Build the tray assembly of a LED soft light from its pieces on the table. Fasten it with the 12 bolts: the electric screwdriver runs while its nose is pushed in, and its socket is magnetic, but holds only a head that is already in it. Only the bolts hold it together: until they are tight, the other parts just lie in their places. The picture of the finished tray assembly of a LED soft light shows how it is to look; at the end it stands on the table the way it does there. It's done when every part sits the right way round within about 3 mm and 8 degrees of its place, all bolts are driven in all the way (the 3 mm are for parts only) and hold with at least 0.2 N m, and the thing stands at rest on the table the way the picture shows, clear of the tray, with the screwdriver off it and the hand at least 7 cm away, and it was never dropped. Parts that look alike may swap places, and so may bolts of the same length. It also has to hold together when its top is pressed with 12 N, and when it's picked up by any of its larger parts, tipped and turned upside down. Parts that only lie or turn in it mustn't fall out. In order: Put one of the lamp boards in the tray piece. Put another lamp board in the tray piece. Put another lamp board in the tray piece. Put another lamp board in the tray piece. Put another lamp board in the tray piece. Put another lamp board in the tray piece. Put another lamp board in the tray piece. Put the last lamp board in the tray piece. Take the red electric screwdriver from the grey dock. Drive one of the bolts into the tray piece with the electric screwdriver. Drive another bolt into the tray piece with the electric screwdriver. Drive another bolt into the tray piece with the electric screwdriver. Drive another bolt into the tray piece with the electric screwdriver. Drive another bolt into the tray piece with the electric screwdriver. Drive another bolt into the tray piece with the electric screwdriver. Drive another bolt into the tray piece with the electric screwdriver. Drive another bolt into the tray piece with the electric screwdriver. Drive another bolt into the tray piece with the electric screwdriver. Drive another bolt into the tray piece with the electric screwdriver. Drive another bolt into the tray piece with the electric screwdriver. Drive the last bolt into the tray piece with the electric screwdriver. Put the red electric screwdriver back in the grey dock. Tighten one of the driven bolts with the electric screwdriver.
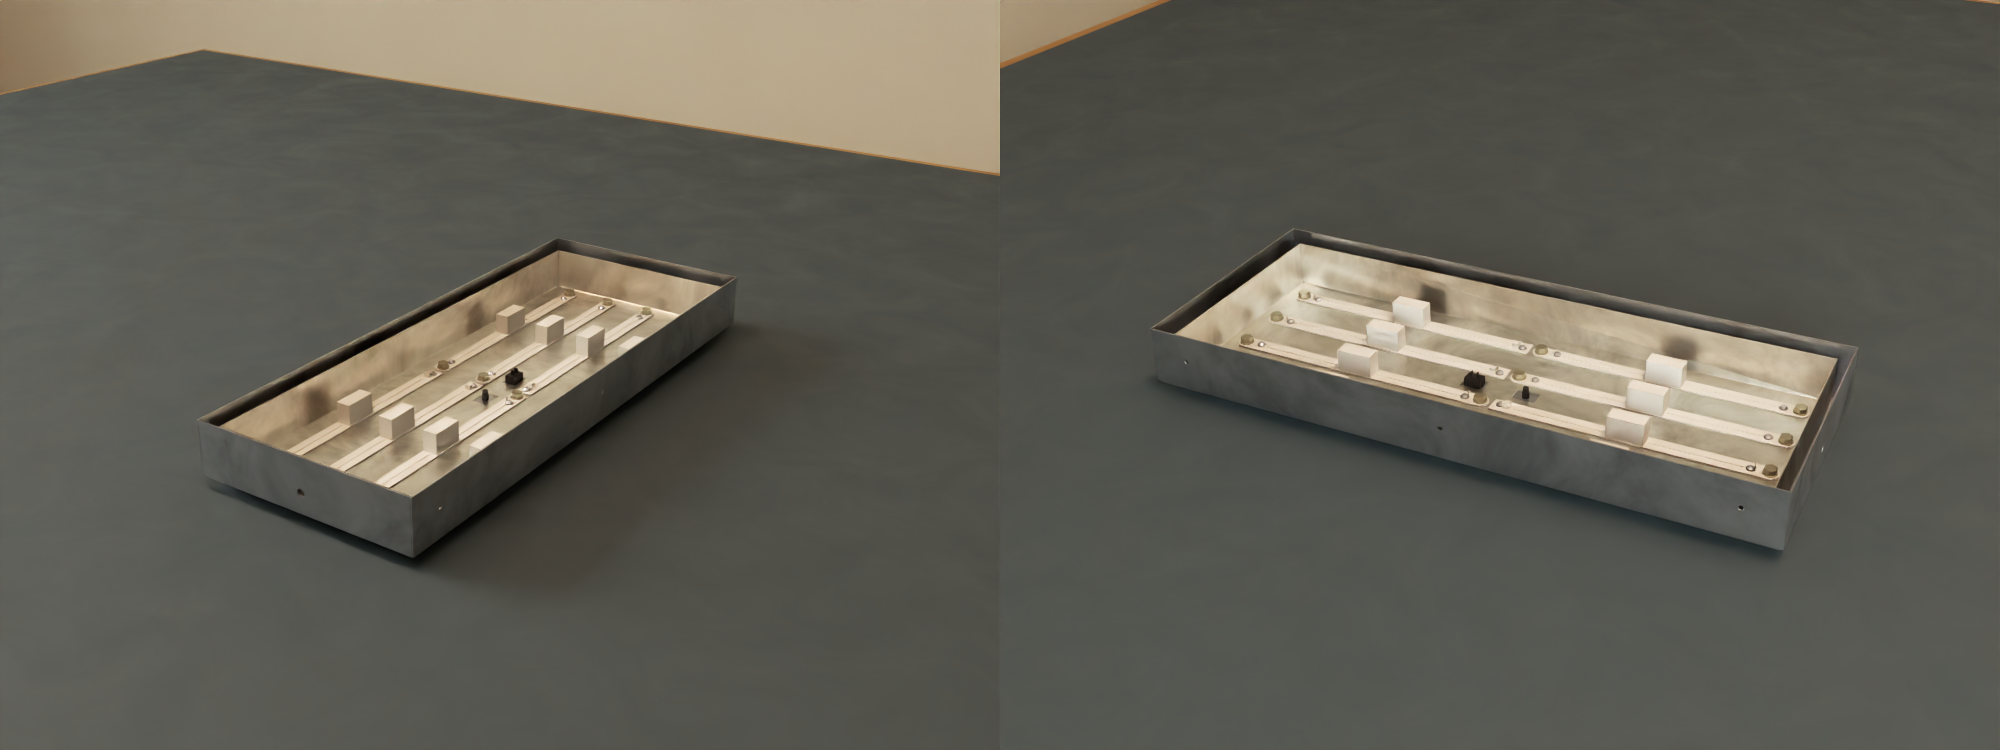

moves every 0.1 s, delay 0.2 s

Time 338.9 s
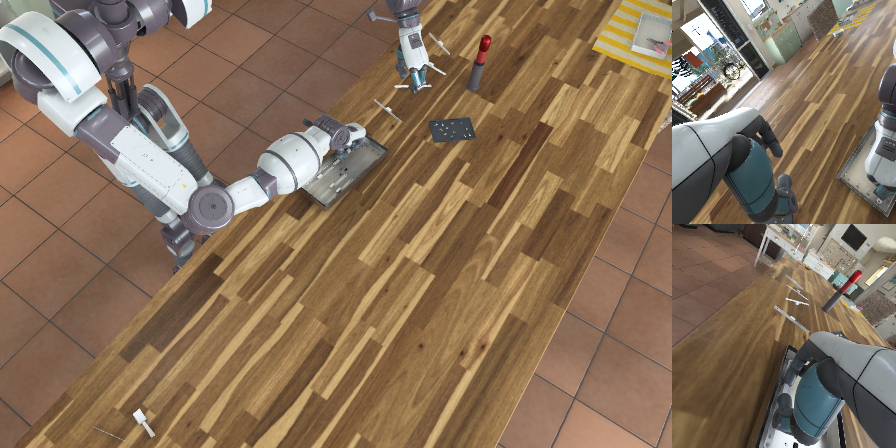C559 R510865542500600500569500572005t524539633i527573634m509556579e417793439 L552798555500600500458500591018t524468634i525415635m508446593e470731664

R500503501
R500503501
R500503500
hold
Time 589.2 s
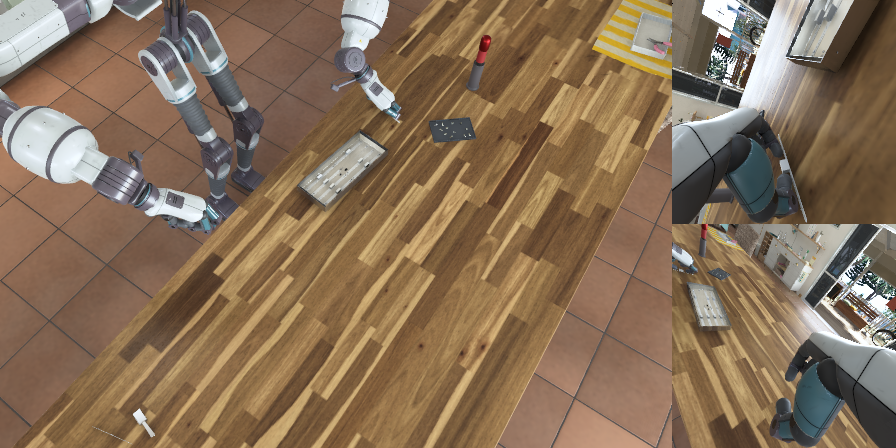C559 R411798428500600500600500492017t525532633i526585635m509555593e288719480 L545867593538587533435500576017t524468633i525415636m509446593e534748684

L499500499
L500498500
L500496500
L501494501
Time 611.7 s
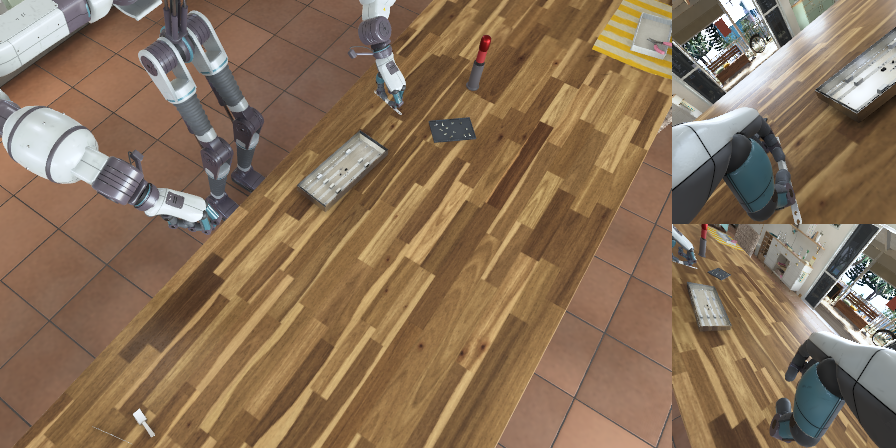C559 R411798428500600500600500492017t525532633i526585635m509555593e288719480 L544856591500600500435500576005t524460634i527427635m509444579e528739709

L495485491500497500500
L488481478500489500500e506500483
L481482468500481500500
L479487465500472500500e512513456
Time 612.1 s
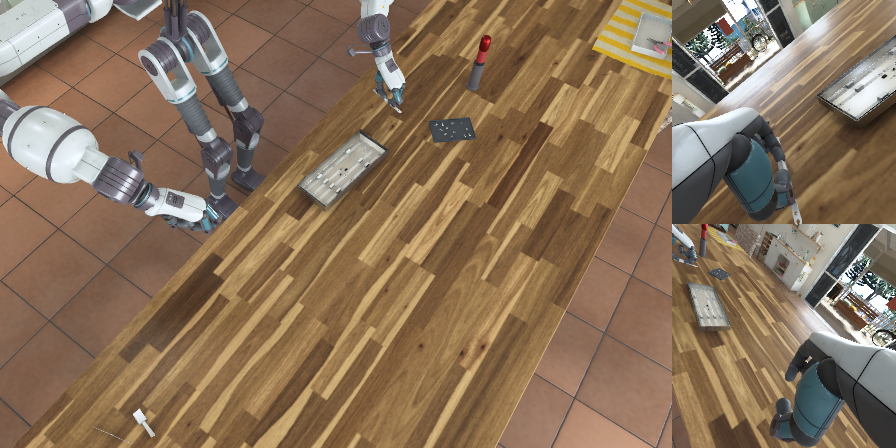C559 R411797428500600500600500492017t525532633i526585635m509555593e288719480 L543852589500600500432500574005t524460634i527427635m509444579e528738709

L480493466500467500500
L481496469501465500500
L481498471501465500500e506522438
L481499471501465499500
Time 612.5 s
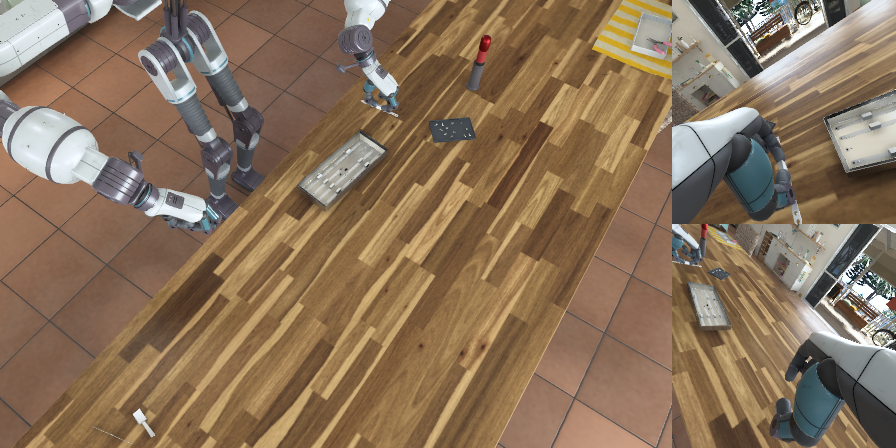C559 R410798428500600500600500492017t525532633i526585635m509555593e288719480 L535847575499600499409500541005t524460634i527427635m509444579e533743693

L481500470501465499500e499524433
L481501469502465499500i501504498
L482502469502465499500e490527436
L483504470501465500500
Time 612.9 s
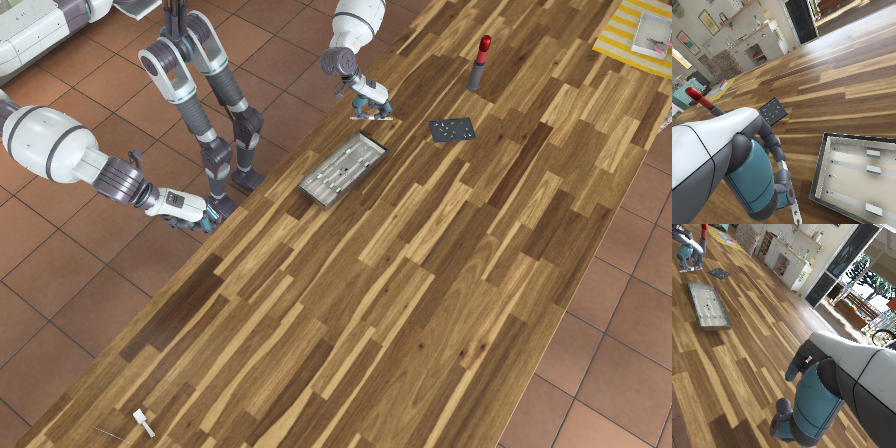C559 R411798428500600500600500492017t525532633i526585635m509555593e288719480 L527846563499600499400499492005t524460634i527427635m509444579e534753668

L482507469501465500500e481529442
L480510467501466500500
L479514465501470499500
L481525469501479499500e474528454
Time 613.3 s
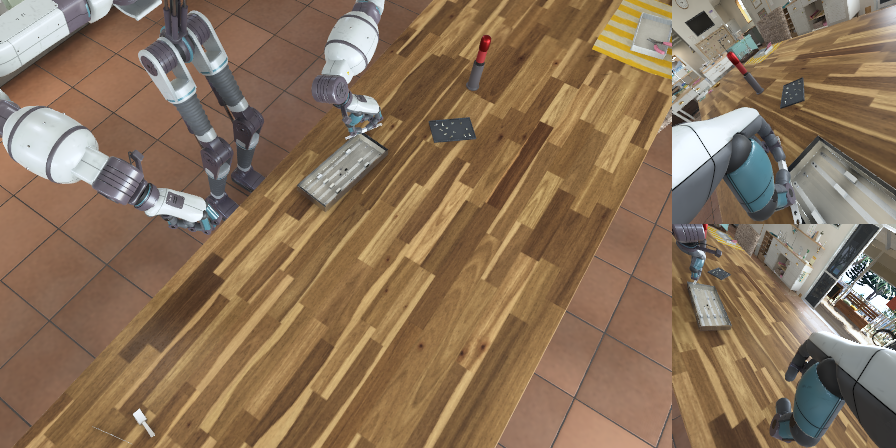C559 R411798428500600500600500492017t525532633i526585635m509555593e288719480 L520848550499600499417499445005t524460634i527427635m509444579e529764644

L486532477501488500500
L494531490
L498524499
L501515501
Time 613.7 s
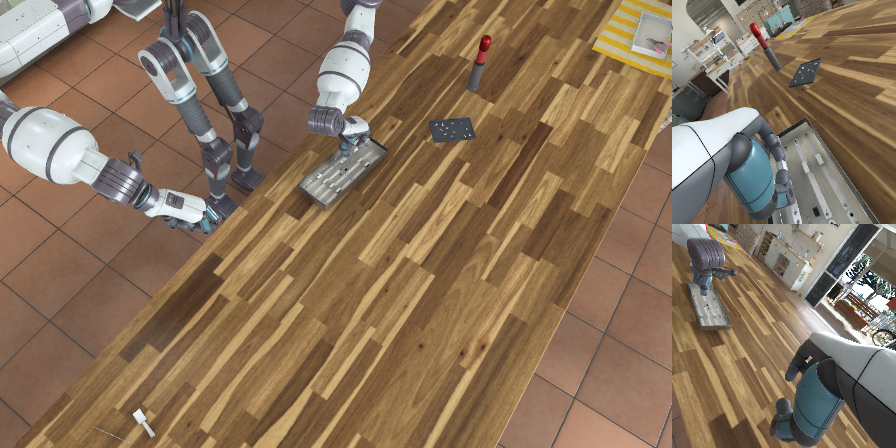C559 R410798428500600500600500492017t525532633i526585635m509555593e288720480 L513858539499600501435500424005t524460634i527427635m509444579e519776625

L500509501
L500504500
hold
hold
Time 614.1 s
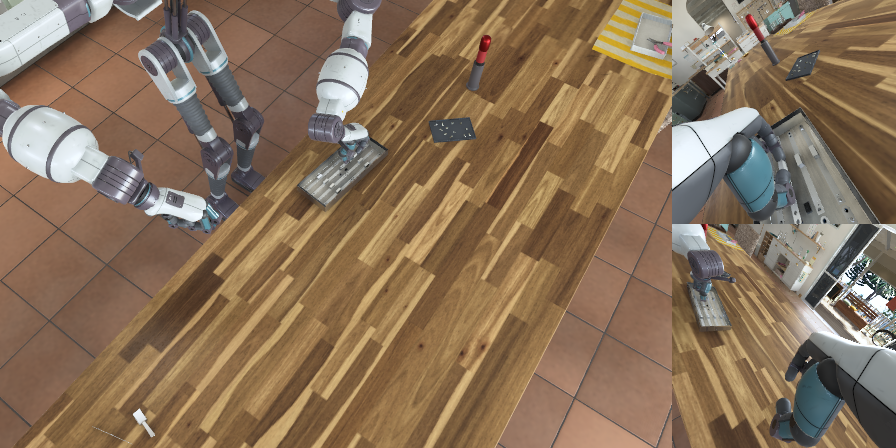C559 R411797428500600500600500492017t525532633i526585635m509555593e288719480 L513864539500600500435500424005t524460634i527427635m509444579e516780624

hold
hold
hold
hold
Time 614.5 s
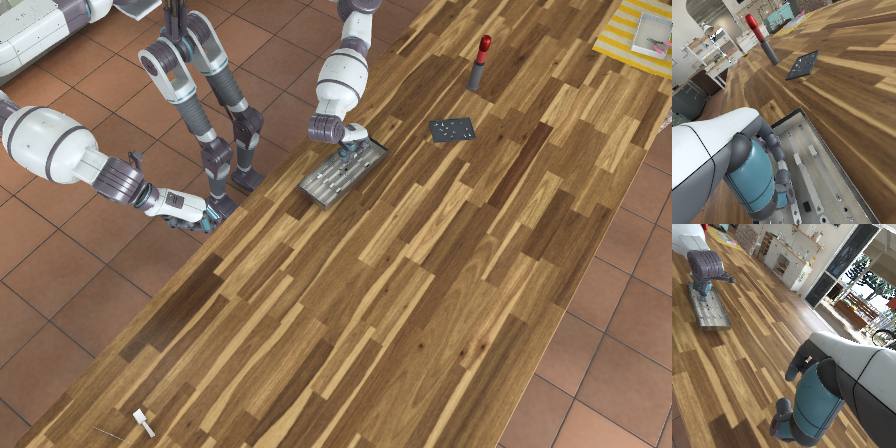C559 R411798428500600500600500492017t525532633i526585635m509555593e288719480 L513864539500600500434500424005t524460634i527427635m509444579e516780624

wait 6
Lt501496499
hold
hold
hold
hold
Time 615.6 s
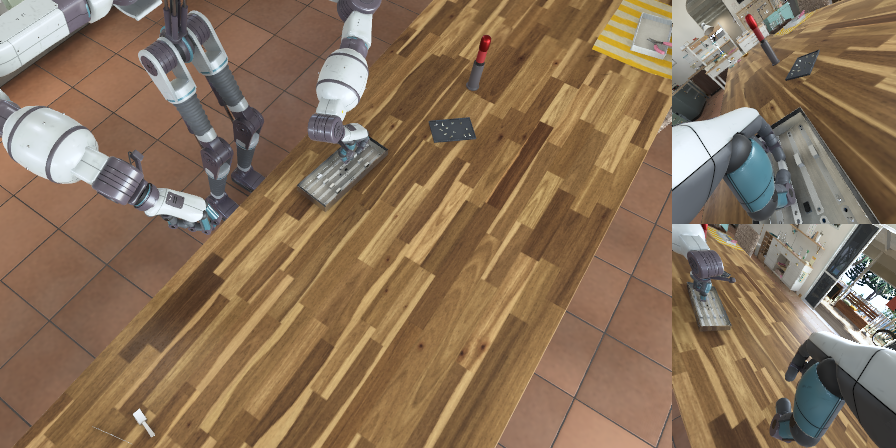C559 R411798428500600500600500492017t525532633i526585635m509555593e288719480 L513864539500600500434500424005t524460634i527427635m509444579e516780624

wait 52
L500501500
L499502500500499499500e500498498
L499502500
L500502500500499500500
L500503500
L499503500
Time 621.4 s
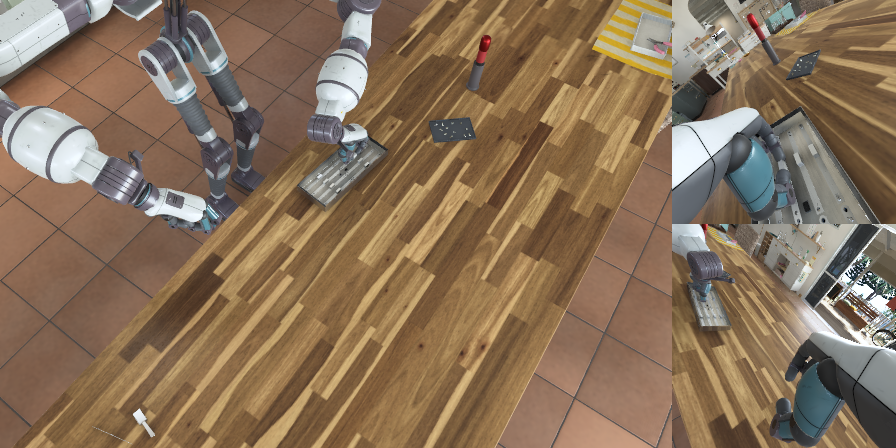C559 R411798428500600500600500492017t525532633i526585635m509555593e288719480 L513865539501600500435500424005t524460634i527427635m509444579e516780624

L499502500
L499502500t501496498
L499503499
L499504499
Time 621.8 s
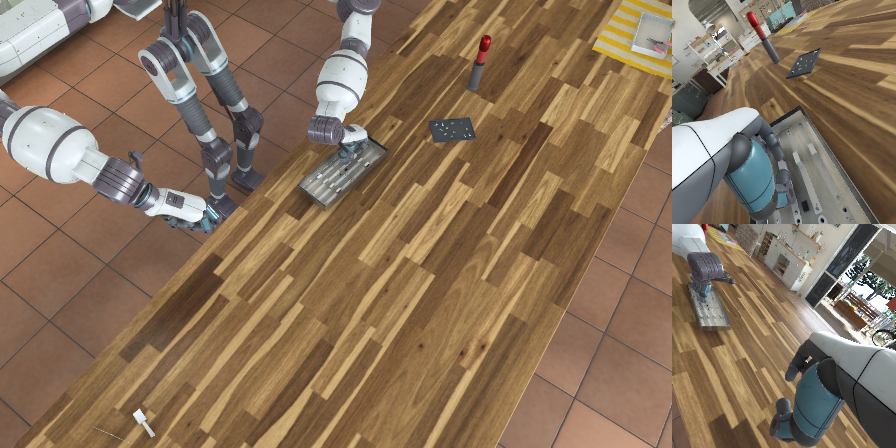C559 R411798428500600500600500492017t525532633i526585635m509555593e288719480 L513866539500600500436500424005t524460634i527427635m509444579e516780624

L499504500
L500500500
hold
hold
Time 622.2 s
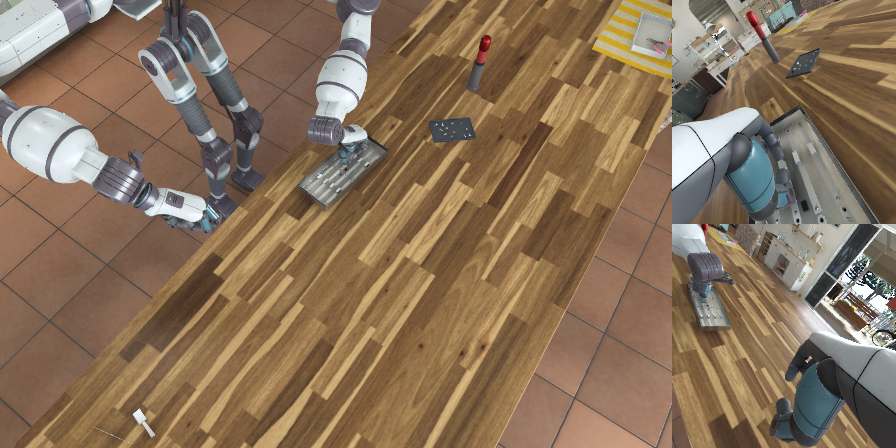C559 R410798428500600500600500492017t525532633i526585635m509555593e288719480 L513866539500600500436500423004t525460633i527426634m509444579e515780624

hold
hold
hold
hold
hold
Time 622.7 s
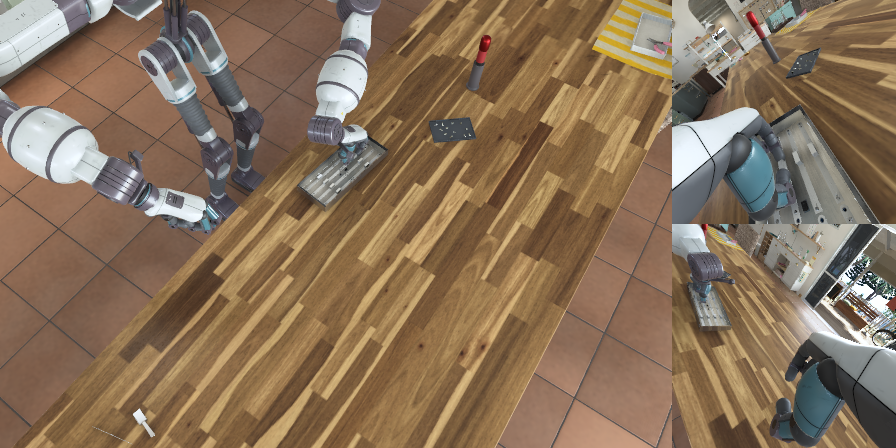C559 R411798428500600500600500492017t525532633i526585635m509555593e288719480 L513866539500600500436500424004t525460633i527426635m509444579e515780624

hold
hold
hold
hold
hold
hold
hold
hold
hold
hold
hold
hold
hold
hold
hold
hold
hold
hold
hold
hold
Lt501497499
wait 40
Lt500498500i500503499
L499500499t500499500i500501500
Lt500501500i500499500
hold
Lt500501500i500499500
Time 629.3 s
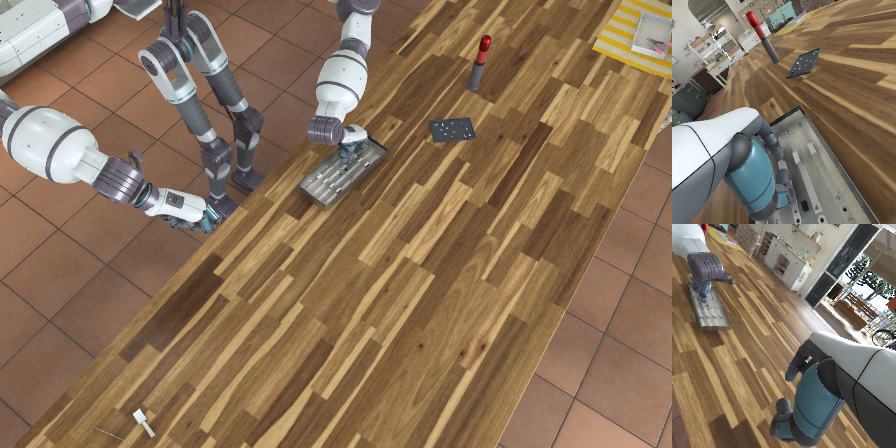C559 R411798428500600500600500492017t525532633i526585635m509555593e288719480 L513866539500600500436500424005t525460633i527426635m509444579e515780624

Lt500502500i500499500
Lt500504500i499497500
Lt500507500i499492500m500501504
Li499490500m500500507
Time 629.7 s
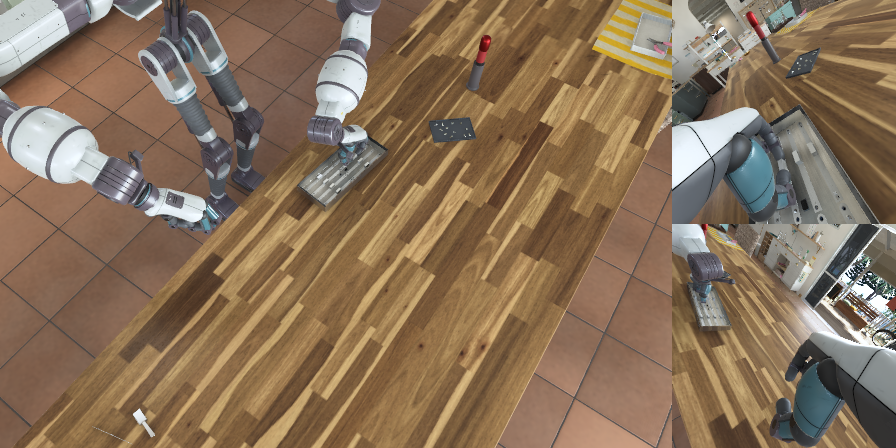C559 R411798428500600500600500492017t525532633i526585635m509555593e288719480 L513866539500600500436500424008t525462633i527424635m509444579e515780624

Li499490500m500499509
Li499493500m500500508
Lm500501506
Li499498501m500501505
